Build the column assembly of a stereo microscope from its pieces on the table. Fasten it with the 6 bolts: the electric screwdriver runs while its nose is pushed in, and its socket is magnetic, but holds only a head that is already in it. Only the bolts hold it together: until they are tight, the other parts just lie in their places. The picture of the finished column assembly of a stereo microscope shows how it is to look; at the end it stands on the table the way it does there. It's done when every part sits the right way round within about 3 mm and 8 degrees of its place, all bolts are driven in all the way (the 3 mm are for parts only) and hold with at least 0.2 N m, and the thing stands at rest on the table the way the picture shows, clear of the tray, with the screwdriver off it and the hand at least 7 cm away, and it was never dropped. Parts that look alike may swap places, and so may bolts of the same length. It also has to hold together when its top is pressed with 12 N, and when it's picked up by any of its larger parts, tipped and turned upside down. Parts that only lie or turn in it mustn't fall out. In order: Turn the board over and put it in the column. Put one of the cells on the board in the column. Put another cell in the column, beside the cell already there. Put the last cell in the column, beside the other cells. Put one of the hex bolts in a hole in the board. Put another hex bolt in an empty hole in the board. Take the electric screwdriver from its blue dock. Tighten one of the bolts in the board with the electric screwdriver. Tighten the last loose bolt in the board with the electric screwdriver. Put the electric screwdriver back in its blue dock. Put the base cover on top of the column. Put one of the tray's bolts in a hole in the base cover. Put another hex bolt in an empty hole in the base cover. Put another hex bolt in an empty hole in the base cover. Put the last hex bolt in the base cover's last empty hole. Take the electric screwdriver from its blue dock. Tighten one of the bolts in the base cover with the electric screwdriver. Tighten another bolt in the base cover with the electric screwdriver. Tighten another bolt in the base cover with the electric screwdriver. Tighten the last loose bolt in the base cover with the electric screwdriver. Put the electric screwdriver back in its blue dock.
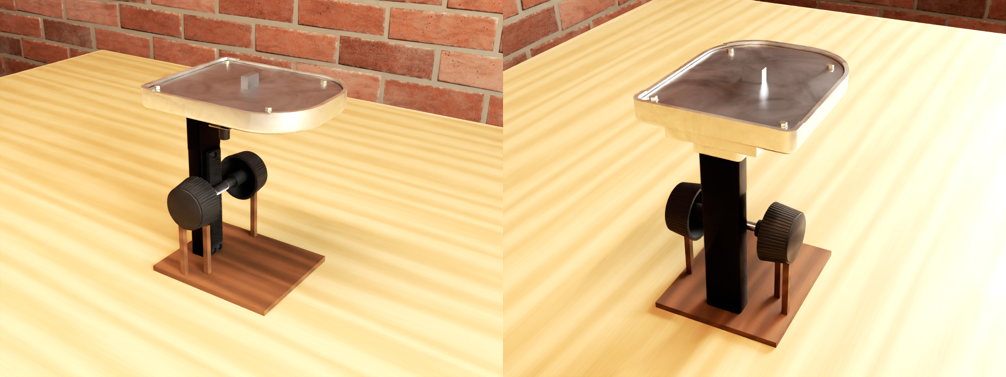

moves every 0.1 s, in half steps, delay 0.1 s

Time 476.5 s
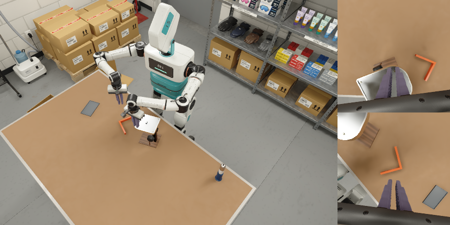C553 R411853541501600500400501494012e374800604 L445850489499600500415499553012e520790486

R500498500 L560488468500478500540
L575492460500472500540
L582494457500468500520
L588496456502466500500
L590498457502466498500
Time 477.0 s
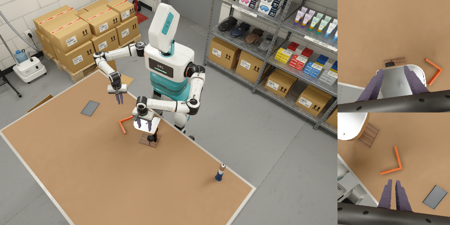C553 R411853541501600500400501494012e374800604 L464846478498600499404499529062e542790481

L590498455500466498500
L588500454500466500500
L588502456502466500500
L590502457502466498500
L590500457500466498500
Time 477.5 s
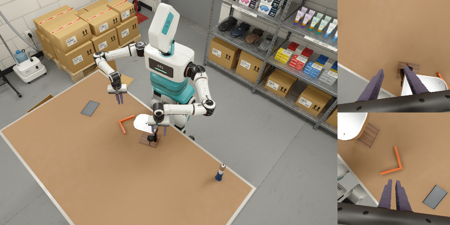C553 R411853541501600500400501494012e374800604 L489846466498600500400498497062e564791482

L588496458500464498500
L588496458500464498500
L588498458500466500500
L590500457500466500500
L593500459500466500500
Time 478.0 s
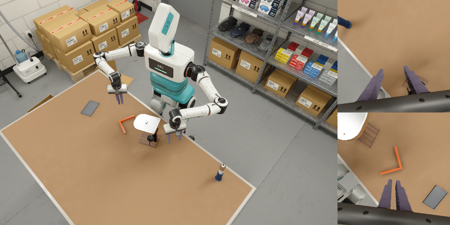C553 R411853541501600500400501494012e374800604 L513846454499600499407499464062e582792487

L590498457500466498500
L589498451500466498500
L589498449500466498500
L590498453500466500500
L590498457500466500500
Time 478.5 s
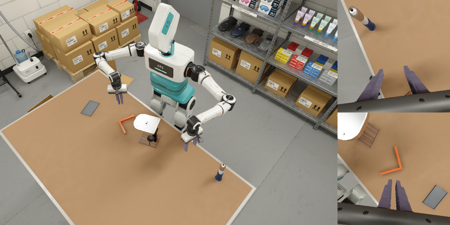C553 R411853541501600500400501494012e374800604 L538845441500600499423499436062e592793493

L594500455500466498500
L594502453498466498500
L590500453498466498500
L590500455500466498500
L588500454500466500500
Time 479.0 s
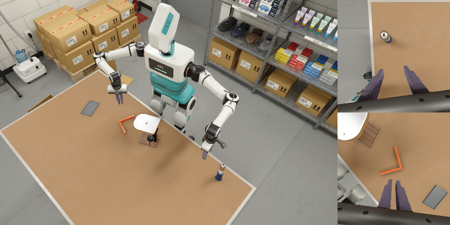C553 R411853541501600500400501494012e374800604 L564845429500600499448499415062e595793495

L582504455498468498500
L573508460498470498500e484490488
Re500504500 L557512467498476498500
L543516477498484498500
L526518486500490498500
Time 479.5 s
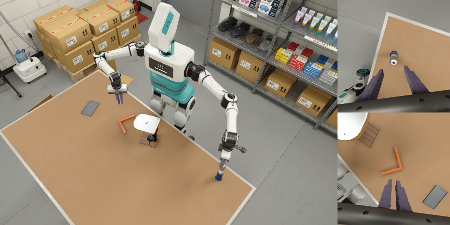C553 R411853541501600500400501494012e374800604 L582847419500600500472499404062e592792493

L511514492
L500512498
hold
hold
hold
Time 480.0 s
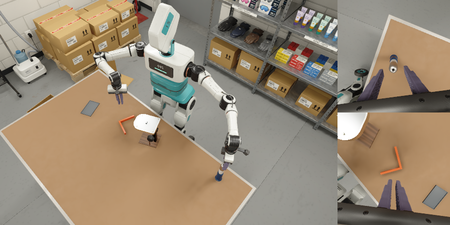C553 R411853541501600500400501494012e374800604 L586851417501600500476500403062e590793492

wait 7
L500502500
L498508500
L498520502
L496532503
L497542505500498500489
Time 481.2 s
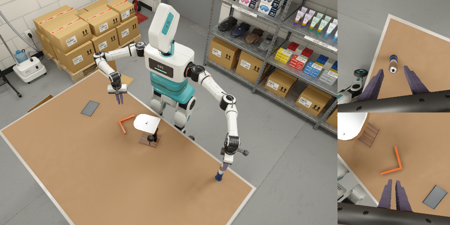C553 R411853541501600500400501494012e374800604 L585855418501600499476500403062e591794492

L499554504
L501562504
L498564502
L498560500
L500550498
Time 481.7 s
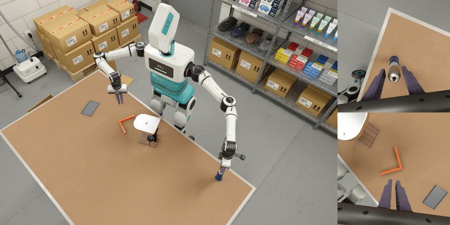C553 R411853541501600500400501494012e374800604 L585869418501600500477500403051e592798493

L502538498e500504498
Re498500502 L500524500
L502510500e502502502
Re500494502 L500504500
Le502506502
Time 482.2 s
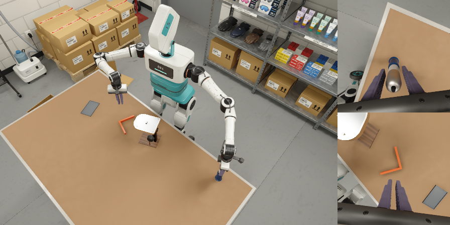C553 R411853541501600501400501494012e374801603 L585877418501600499477500403051e591800492

Re498494502
hold
hold
hold
L500502500500500500460
L500500500500500500460
